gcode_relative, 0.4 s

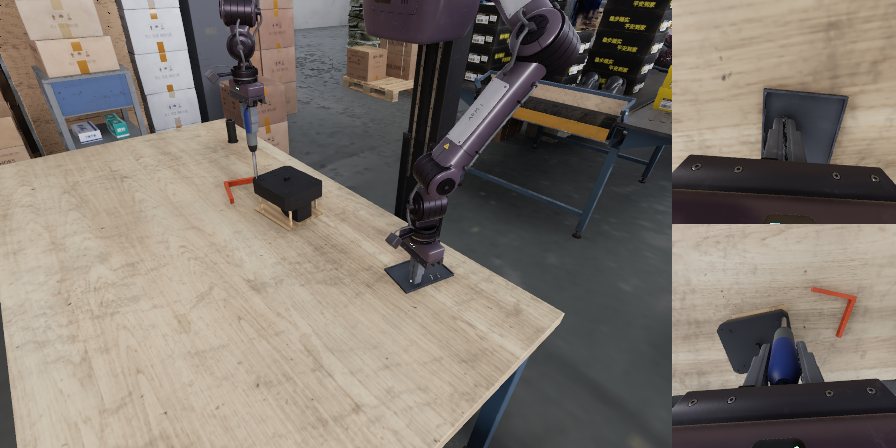R 494 -164 1032, 0 -1 -100, 0 -100 1, 30. L 367 369 775, 0 0 -100, -20 -98 0, 2. Base. Camera 962 785 1394, -53 -64 -55, -78 63 1

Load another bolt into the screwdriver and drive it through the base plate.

T1 G91 G1 X0.6 Y-0.2 Z-1.3 A0.0 B0.0 C0.0 S0.0
T2 G91 G1 X0.0 Y0.0 Z0.0 A0.0 B0.0 C0.0 S4.9
